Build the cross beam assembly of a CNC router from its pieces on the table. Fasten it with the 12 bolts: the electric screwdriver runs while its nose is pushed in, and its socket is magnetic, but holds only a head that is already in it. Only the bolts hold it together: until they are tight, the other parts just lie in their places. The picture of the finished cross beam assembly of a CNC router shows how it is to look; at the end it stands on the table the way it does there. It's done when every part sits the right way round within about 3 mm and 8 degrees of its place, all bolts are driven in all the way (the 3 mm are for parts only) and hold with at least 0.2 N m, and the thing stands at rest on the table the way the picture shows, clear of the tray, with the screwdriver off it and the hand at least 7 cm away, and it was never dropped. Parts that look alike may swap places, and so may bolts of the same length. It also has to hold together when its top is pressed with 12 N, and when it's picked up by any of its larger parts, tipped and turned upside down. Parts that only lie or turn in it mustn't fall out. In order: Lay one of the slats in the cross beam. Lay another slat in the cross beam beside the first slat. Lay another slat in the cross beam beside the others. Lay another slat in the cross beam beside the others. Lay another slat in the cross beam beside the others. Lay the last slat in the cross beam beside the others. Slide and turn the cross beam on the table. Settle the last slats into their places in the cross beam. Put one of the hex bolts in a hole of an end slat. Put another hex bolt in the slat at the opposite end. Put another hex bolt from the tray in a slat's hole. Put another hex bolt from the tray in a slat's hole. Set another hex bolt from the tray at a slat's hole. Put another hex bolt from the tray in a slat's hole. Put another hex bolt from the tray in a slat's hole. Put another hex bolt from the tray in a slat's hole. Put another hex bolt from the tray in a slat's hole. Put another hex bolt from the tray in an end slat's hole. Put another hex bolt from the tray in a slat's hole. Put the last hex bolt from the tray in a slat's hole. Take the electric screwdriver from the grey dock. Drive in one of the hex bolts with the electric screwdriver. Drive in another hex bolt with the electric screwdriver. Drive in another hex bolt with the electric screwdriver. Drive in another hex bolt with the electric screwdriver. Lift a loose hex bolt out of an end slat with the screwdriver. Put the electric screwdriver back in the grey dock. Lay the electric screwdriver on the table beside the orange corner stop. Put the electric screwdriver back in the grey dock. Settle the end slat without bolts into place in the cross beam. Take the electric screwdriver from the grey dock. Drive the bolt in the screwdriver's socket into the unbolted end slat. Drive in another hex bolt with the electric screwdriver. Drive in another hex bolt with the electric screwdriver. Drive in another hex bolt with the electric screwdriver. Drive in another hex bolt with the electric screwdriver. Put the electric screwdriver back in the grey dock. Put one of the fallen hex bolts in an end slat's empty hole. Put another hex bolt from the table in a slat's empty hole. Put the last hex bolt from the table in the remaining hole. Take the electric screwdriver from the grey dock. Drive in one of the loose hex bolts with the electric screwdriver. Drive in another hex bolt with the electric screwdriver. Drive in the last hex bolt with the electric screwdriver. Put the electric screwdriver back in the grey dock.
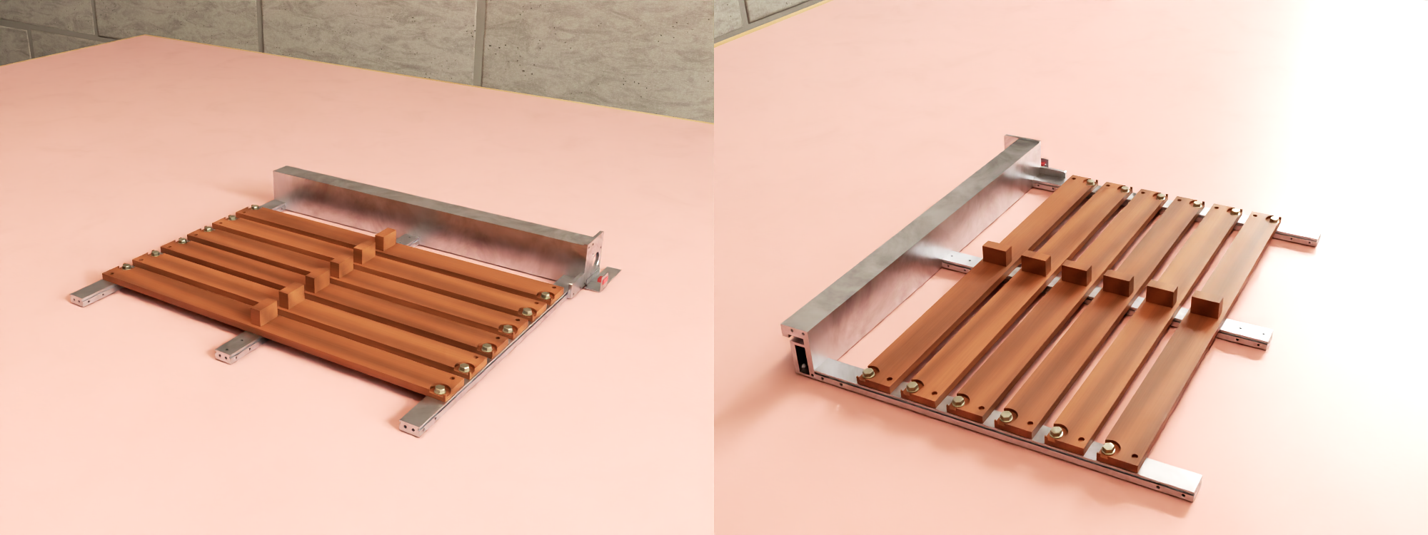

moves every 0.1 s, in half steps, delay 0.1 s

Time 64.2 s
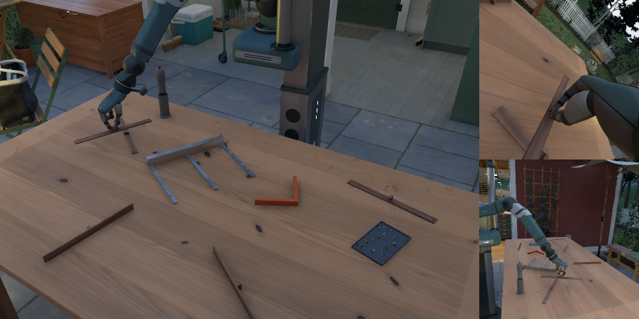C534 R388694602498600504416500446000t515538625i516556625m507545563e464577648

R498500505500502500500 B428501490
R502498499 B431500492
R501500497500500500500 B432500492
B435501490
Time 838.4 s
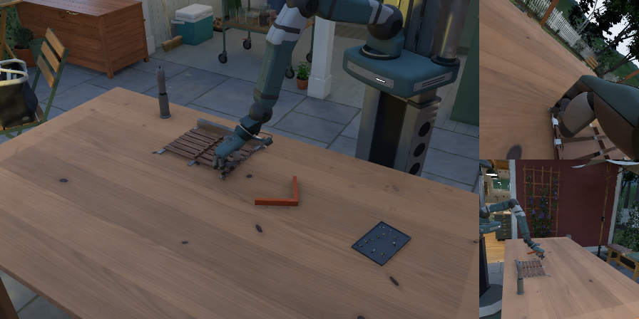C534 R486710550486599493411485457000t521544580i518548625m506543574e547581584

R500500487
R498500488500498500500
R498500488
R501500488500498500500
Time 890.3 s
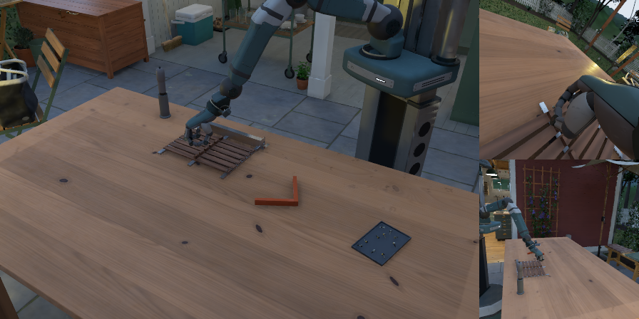C534 R461701580497598479400498506000t518539606i520551608m507545563e541578603

R475498606500518500500
R481498608500518500500
R484500609500518500500
R485502608500518500500
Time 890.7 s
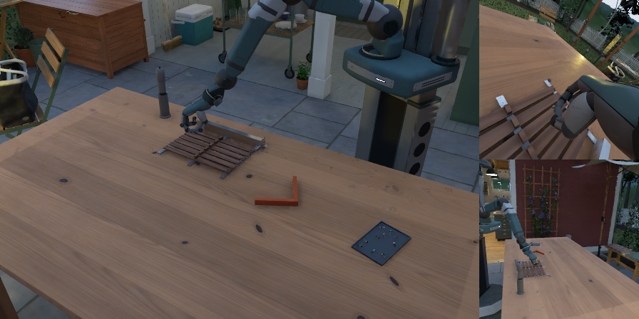C534 R456700603494598480402498520000t518539606i520551608m507545563e540579614

R489504601501516502500
R495506591501516502500
R497514579500514500500
R497524563500510500500
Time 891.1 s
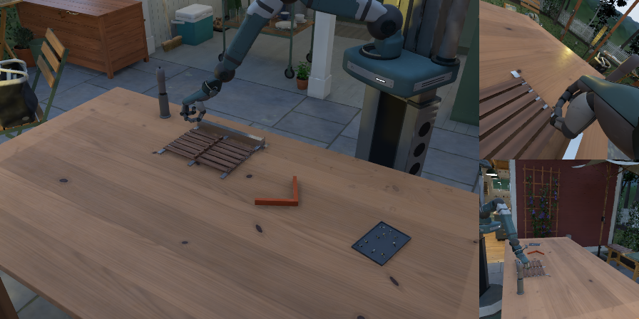C534 R453701624491598481406498533000t518539606i520551608m507545563e539581624

R499530541500506500500
R500532521
R501524506
R501510502
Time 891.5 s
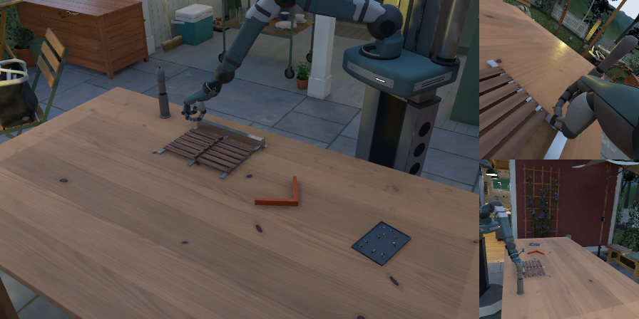C534 R453708633490598481407498538000t518539606i520551608m507545563e538587629

hold
hold
R500500500500500500500
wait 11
Rt500505497
R499500498
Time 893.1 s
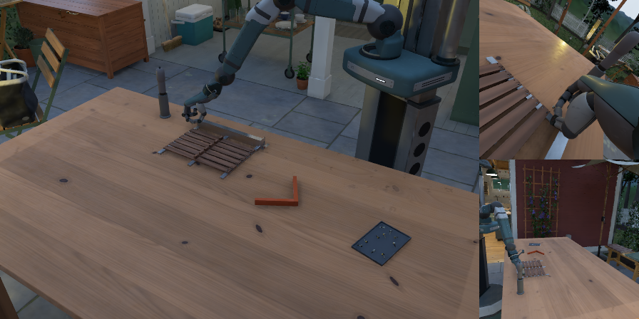C534 R453709633490598481407498538000t518539606i520551608m507545563e537587629

R498504488500498500500
R498510479500496500500
R499514482
R500516491500498500500
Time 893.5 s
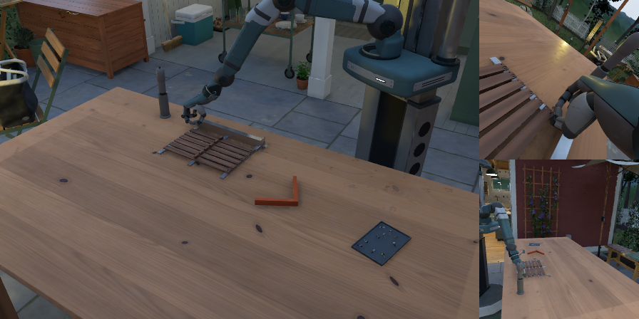C534 R453710631491598481407498536000t518539606i520551608m507545563e537588628

R501514497
hold
R500502500
hold
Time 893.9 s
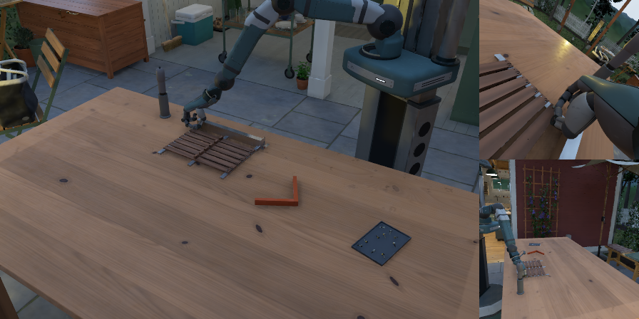C534 R453713630491598481407498536000t518539606i520551608m507545563e537590627

R498502501
hold
hold
hold
